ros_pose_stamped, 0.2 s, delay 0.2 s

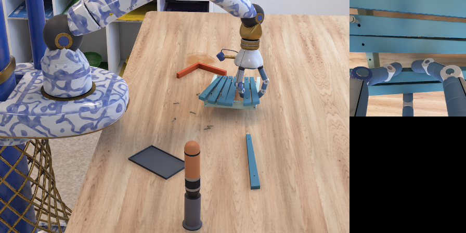R 591 201 59, -2 -13 -99, 57 81 -12, 36, tips 0 -19 145, 18 5 144, -35 21 147. Base. Camera 485 -1508 903, -6 87 -48, 100 7 0
pose: {position: {x: 0.5906, y: 0.2007, z: 0.0592}, orientation: {x: 0.299, y: 0.952, z: -0.068, w: 0.009}}
gripper: {position: 0.0361}
thumb: {thumb_x: 0.0000, thumb_y: -0.0189, thumb_z: 0.1446}
index: {index_x: 0.0179, index_y: 0.0047, index_z: 0.1436}
middle: {middle_x: -0.0351, middle_y: 0.0208, middle_z: 0.1469}
base: {forward: 0.0000, left: 0.0000, turn_left: 0.000}

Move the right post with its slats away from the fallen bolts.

pose: {position: {x: 0.6174, y: 0.2053, z: 0.0603}, orientation: {x: 0.301, y: 0.951, z: -0.067, w: 0.010}}
gripper: {position: 0.0213}
thumb: {thumb_x: 0.0000, thumb_y: -0.0113, thumb_z: 0.1409}
index: {index_x: 0.0028, index_y: 0.0098, index_z: 0.1376}
middle: {middle_x: -0.0117, middle_y: 0.0044, middle_z: 0.1388}
base: {forward: 0.0001, left: -0.0001, turn_left: 0.000}
